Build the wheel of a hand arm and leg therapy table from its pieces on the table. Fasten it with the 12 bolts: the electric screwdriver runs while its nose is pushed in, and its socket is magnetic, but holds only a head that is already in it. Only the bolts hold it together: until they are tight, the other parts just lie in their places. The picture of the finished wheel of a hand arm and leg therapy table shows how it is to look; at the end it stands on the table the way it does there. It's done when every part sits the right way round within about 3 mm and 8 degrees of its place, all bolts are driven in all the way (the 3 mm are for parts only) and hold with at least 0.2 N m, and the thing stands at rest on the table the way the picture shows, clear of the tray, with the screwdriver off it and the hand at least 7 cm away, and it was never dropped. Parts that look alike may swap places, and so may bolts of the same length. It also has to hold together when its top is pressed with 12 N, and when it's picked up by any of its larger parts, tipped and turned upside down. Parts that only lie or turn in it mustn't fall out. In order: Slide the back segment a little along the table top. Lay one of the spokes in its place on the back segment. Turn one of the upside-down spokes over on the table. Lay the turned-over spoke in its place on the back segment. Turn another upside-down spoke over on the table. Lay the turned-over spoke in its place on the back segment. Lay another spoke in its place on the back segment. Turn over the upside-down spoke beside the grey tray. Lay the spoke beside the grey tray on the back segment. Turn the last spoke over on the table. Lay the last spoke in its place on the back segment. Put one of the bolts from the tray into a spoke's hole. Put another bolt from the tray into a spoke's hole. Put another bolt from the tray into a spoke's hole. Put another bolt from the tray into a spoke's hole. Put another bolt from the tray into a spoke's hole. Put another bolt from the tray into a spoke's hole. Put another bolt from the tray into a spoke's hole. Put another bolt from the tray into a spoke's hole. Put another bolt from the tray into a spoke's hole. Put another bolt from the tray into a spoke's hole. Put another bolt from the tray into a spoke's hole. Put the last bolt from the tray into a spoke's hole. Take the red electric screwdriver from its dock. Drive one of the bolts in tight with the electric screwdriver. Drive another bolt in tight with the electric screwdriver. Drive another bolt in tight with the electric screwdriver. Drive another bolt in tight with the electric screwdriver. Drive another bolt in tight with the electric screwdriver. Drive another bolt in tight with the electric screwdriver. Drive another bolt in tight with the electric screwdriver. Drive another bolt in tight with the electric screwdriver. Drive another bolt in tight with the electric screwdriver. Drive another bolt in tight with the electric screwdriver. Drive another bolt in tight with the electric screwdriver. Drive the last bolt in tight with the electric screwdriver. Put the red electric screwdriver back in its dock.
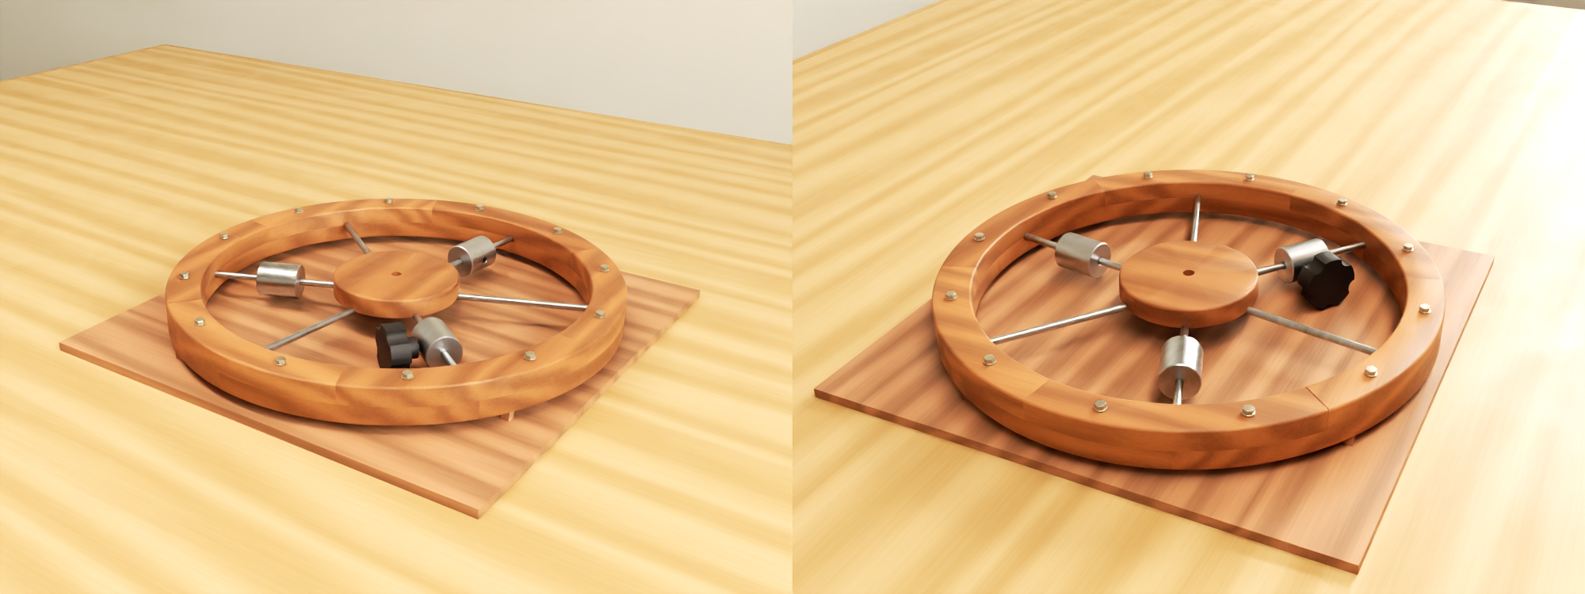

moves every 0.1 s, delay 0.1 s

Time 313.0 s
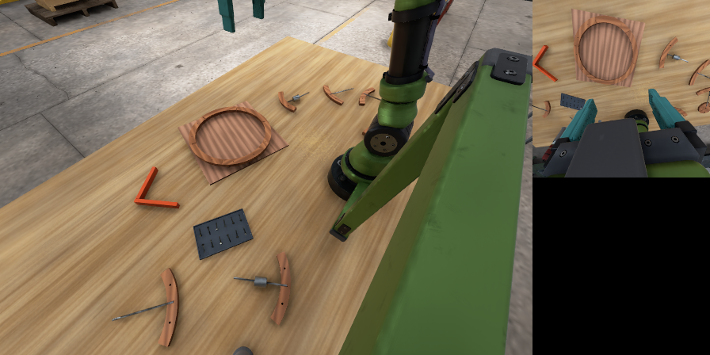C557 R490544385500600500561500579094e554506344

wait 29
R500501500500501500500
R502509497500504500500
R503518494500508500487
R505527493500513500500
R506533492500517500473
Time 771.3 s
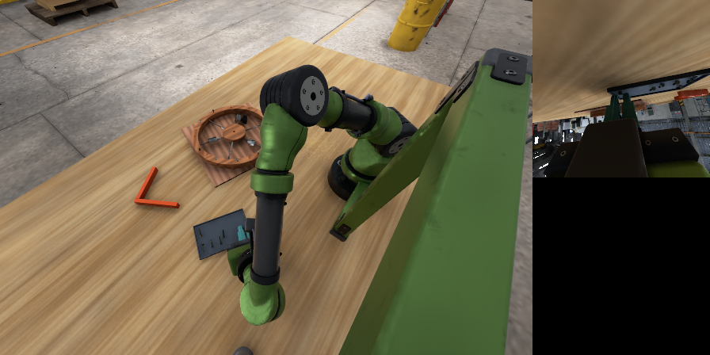C557 R488629288477565572405500469009e512541305

R498500499499512500500
R498500500500511500500
R499501500500507500500
R500502500
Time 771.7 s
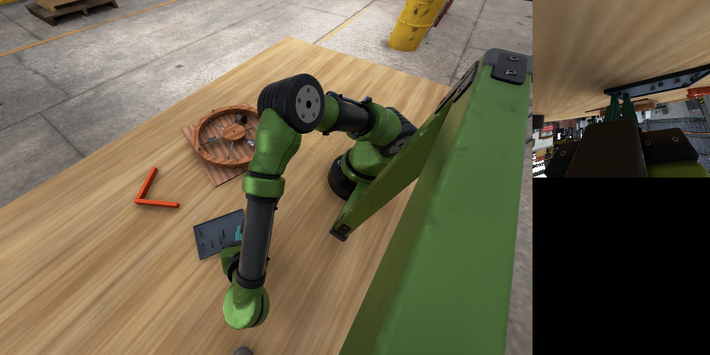C557 R487629288489566575401500486009e511544304

R499503500500500500500e497505501
R499504500
hold
hold
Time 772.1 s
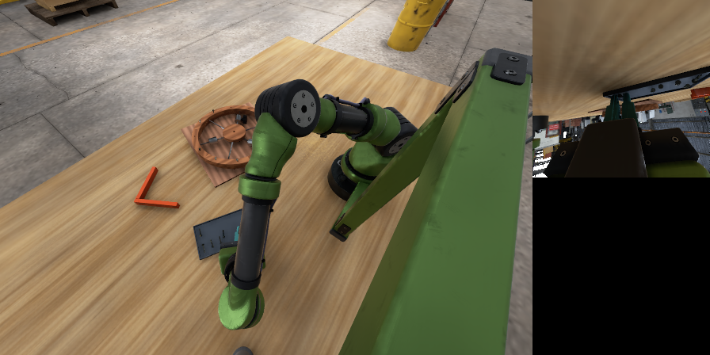C557 R487630288489566575401500486009e511545304

R500502501500500500497
hold
hold
hold
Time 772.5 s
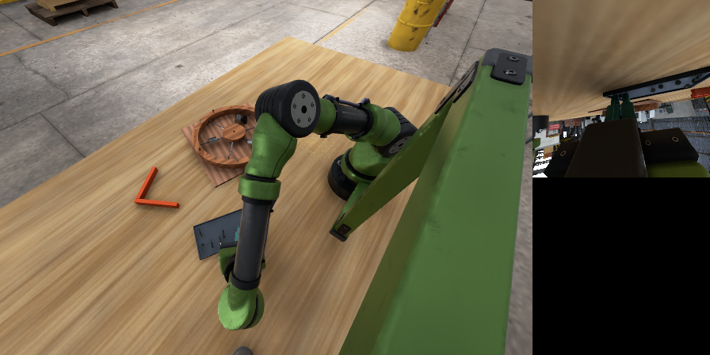C557 R487630288490565575401500486006e511545304

hold
R500502501500499500497
hold
hold
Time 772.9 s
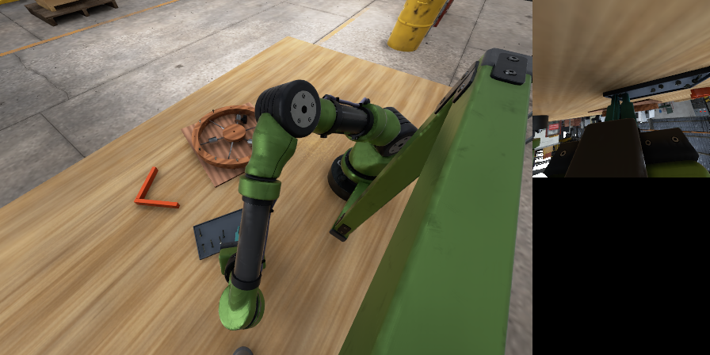C557 R487630288489565575401500486006e511545304

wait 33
R499499501
R499491503
R497480508498502501500
R495472517494506503500
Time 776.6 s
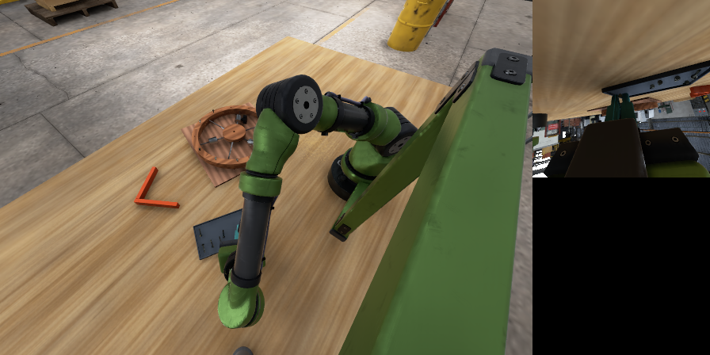C557 R487626289489566574401499487006e512541306

R492469526490509504500
R490469533488510506500e510470549
R489472537488511506500
R488475540488512506500
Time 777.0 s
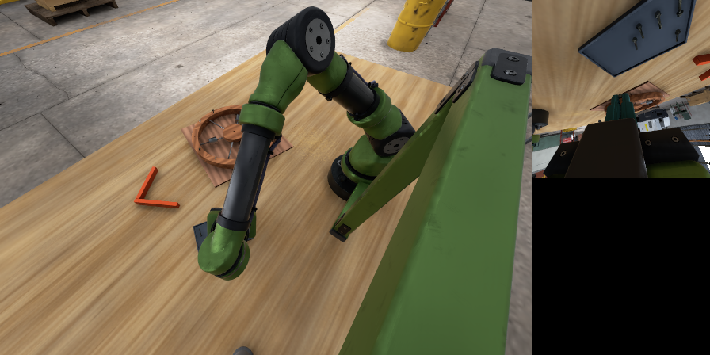C557 R482613303494577563400490502006e517528326

R487477541488512507500
R488480539488512507500
R489482536488512506500e523486537
R490484532489512507500
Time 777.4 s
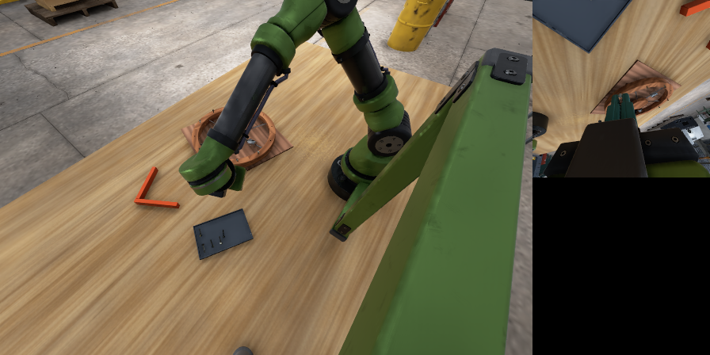C557 R477603322496588547405482525006e527520344

R490487529489512507500
R490491525489512507500
R490493522489512508500
R491496518488512508500
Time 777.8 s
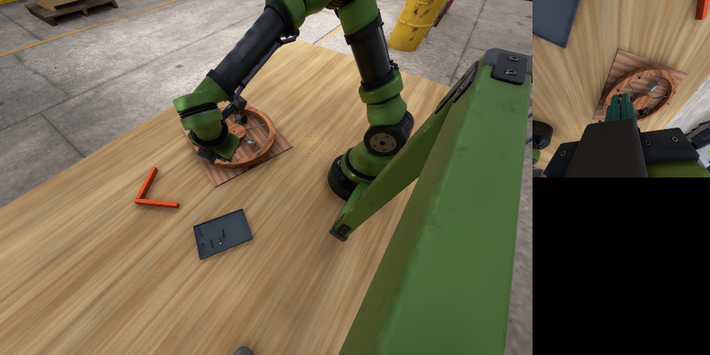C557 R473599331493594534412478543006e535517354

R490498516488512508500e512503523
R488499517489512508500
R487500518489512508500
R486502519488512508500
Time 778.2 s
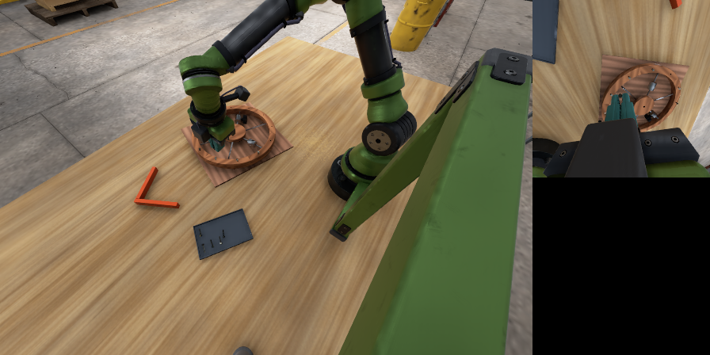C557 R468599338486597519425477562006e540518363

R485503522488512508500
R482505525489512508500
R480506526489512508500
R479508527489512508500e503517524
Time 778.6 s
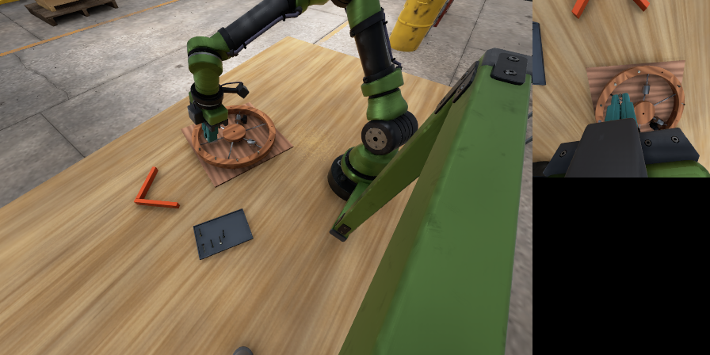C557 R460601349477597505440482578006e543523373

R479509528489512508500
R479509527489512509500
R479509525489512509500
R480509523489512509500
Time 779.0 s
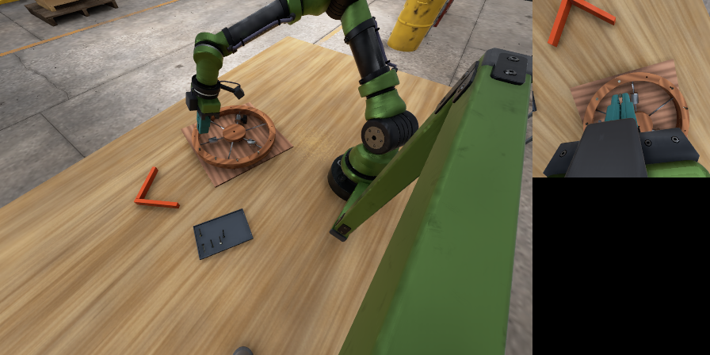C557 R450605361463593493460491591006e544531382

R482509520489512509500e504521520
R483509519489512510500
R483512518489511510500
R484519516490510508500
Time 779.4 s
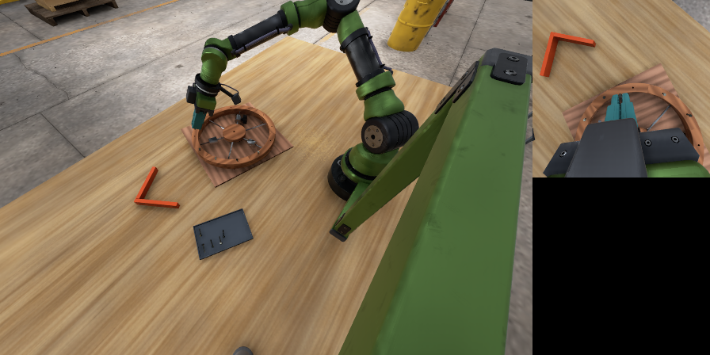C557 R443609369451586486475501597006e546540390

R487523513493508506500
R493521507497504504500
R498515503
R500508501
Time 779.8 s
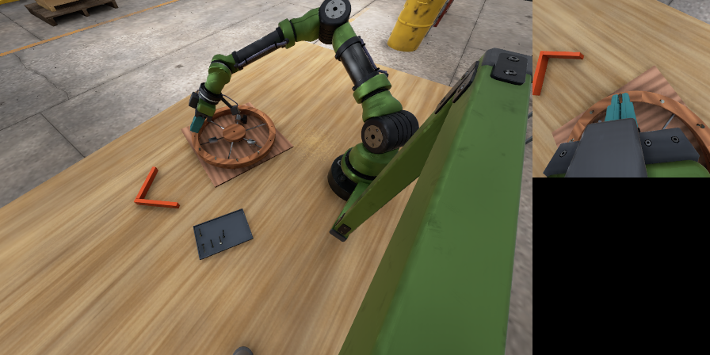C557 R439618372444582485482506598006e544546393

hold
hold
R500500500
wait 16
R500503500499500500500
R500508500497500499500
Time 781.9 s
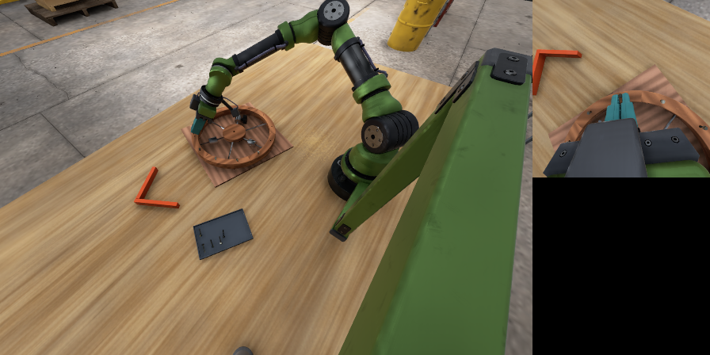C557 R439619372444582484482506598006e544547394

R501510500497500499500e498504501
hold
R500501500
hold
